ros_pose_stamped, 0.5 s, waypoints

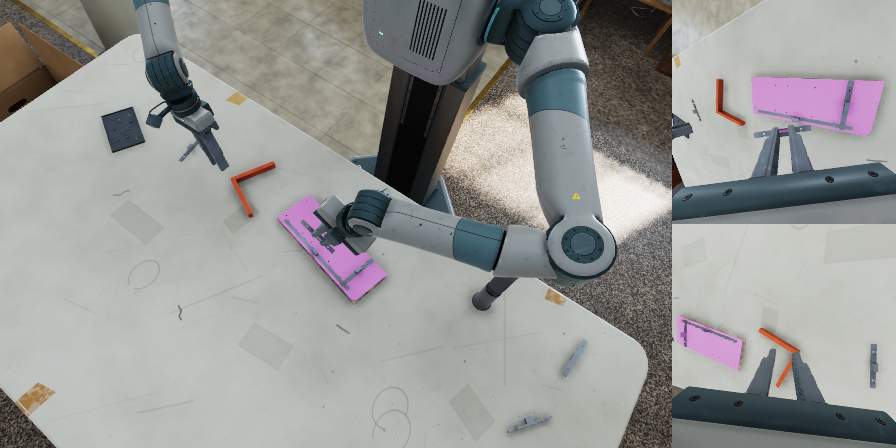R 516 -273 127, 1 32 -95, -11 -94 -32, 30. L 523 65 127, 0 -44 -90, 1 90 -44, 17. Base. Camera 888 349 1056, -39 -26 -88, -60 80 3
right_pose: {position: {x: 0.5162, y: -0.2727, z: 0.1268}, orientation: {x: -0.985, y: 0.055, z: 0.006, w: 0.161}}
right_gripper: {position: 0.0301}
left_pose: {position: {x: 0.5234, y: 0.0650, z: 0.1270}, orientation: {x: 0.006, y: 0.975, z: -0.223, w: 0.003}}
left_gripper: {position: 0.0165}
base: {forward: 0.0000, left: 0.0000, turn_left: 0.000}

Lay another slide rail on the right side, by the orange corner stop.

right_pose: {position: {x: 0.4950, y: -0.3788, z: 0.0930}, orientation: {x: -0.901, y: 0.429, z: 0.024, w: 0.057}}
left_pose: {position: {x: 0.5048, y: 0.0829, z: 0.1015}, orientation: {x: -0.366, y: 0.925, z: -0.091, w: -0.037}}
left_gripper: {position: 0.0000}
